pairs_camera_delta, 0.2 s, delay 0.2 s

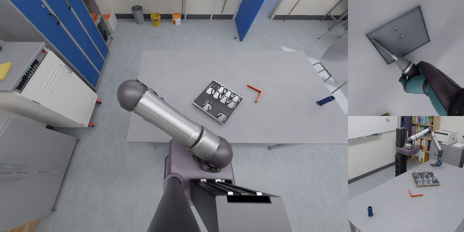R -47 -66 911, 84 18 52, -54 14 83, 0, tips 35 64 102, 20 38 68, 5 36 68, -9 32 64, -22 31 61. Base. Camera 837, 0 -41 -91

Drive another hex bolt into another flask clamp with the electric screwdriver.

position x=+0 y=-4 z=+0 rotation rx=+0.2 ry=+0.6 rz=+0.2 thumb thumb_x=-1 thumb_y=+2 thumb_z=-1 index index_x=+0 index_y=+7 index_z=-10 middle middle_x=+0 middle_y=+9 middle_z=-7 ring ring_x=-1 ring_y=+10 ring_z=-8 little little_x=+1 little_y=+9 little_z=-13 | base forward=+0 left=+0 turn_left=+0.0
